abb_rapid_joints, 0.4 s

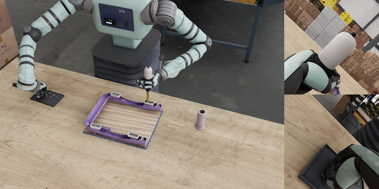R joints 58 45 -63 67 137 -131 -97, 440 -291 0, 0 -5 -100, -100 5 0, 0, tips 15 33 90, 16 45 91, 5 36 62. L joints -28 39 -6 135 8 -1 115, 351 221 184, 50 -86 2, -86 -50 4, 0, tips 13 -31 102, 17 -37 103, 4 -35 101. Torso joints 240. Base. Camera 1477 688 1132, -71 -28 -64, -37 93 1
T_ROB_R: MoveAbsJ [57.6,45.3,-63.4,66.6,137.2,-131.2,-97.3], vmax, fine, tool0;
T_ROB_R: g_MoveTo 0.0;
T_ROB_R: Set_thumb [14.8,32.8,90.1];
T_ROB_R: Set_index [16.1,45.1,91.1];
T_ROB_R: Set_middle [5.5,36.3,62.4];
T_ROB_L: MoveAbsJ [-27.5,39.1,-6.2,135.3,7.5,-0.6,115.5], vmax, fine, tool0;
T_ROB_L: g_MoveTo 0.0;
T_ROB_L: Set_thumb [13.0,-31.0,101.9];
T_ROB_L: Set_index [17.2,-36.6,103.2];
T_ROB_L: Set_middle [3.5,-35.4,100.8];
Set_torso [239.9];
Set_base [0.0,0.0,0.0];

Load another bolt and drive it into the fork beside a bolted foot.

T_ROB_R: MoveAbsJ [57.5,45.1,-63.4,66.3,137.0,-131.1,-97.5], vmax, fine, tool0;
T_ROB_R: Set_thumb [14.5,34.1,88.4];
T_ROB_R: Set_index [15.9,42.0,89.4];
T_ROB_R: Set_middle [5.5,36.3,59.4];
T_ROB_L: MoveAbsJ [-27.3,38.6,-6.7,134.3,7.2,0.6,115.0], vmax, fine, tool0;
T_ROB_L: Set_thumb [18.6,-48.8,95.0];
T_ROB_L: Set_index [14.5,-15.2,89.1];
T_ROB_L: Set_middle [3.7,-35.2,100.9];
